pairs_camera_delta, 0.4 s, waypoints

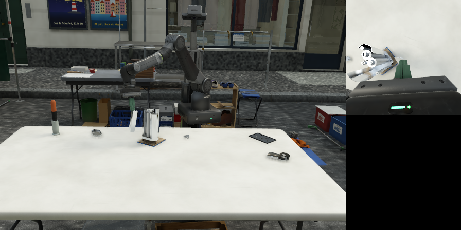R -236 -36 1834, 12 99 -6, -89 8 -44, 0. Base. Camera 1518, 2 -95 -31

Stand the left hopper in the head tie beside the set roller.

position x=-7 y=+2 z=+6 rotation rx=-5.1 ry=+15.4 rz=-6.3 | base forward=+0 left=+0 turn_left=+0.0
